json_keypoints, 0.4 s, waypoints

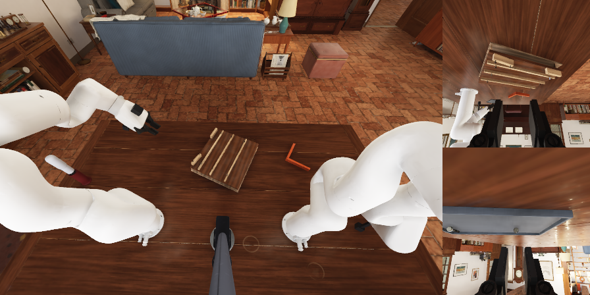R 166 -645 57, 67 -38 -64, 49 87 0, 18. L 414 328 250, 0 -64 -77, 100 0 0, 30. Camera -87 2 799, 59 2 -81, 3 -100 0
{"right": {"points": [86.3, -600.1, 133.8, 157.3, -661.6, 56.7, 175.7, -628.9, 56.7]}, "left": {"points": [414.5, 404.9, 342.1, 439.0, 327.9, 250.0, 389.4, 327.9, 250.1]}}

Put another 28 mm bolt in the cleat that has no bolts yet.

{"right": {"points": [107.3, -609.9, 109.1, 177.3, -672.5, 32.0, 196.2, -640.2, 32.1]}, "left": {"points": [414.5, 405.0, 342.1, 439.0, 328.0, 250.0, 389.4, 328.0, 250.1]}}
